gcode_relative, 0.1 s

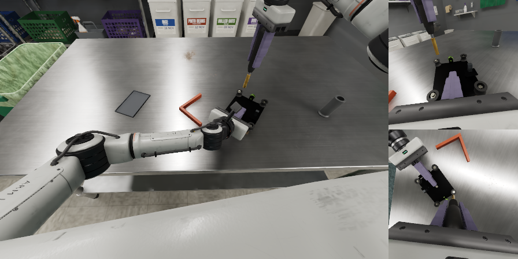R 600 -311 196, 1 0 -100, 100 3 1, 34. L 494 -270 44, 61 -68 -40, -75 -67 0, 0. Camera 140 -12 490, 55 -9 -83, -17 -99 0

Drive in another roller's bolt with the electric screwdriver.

T1 G91 G1 X0.0 Y0.5 Z-0.4 A0.0 B0.0 C0.0 S24.5
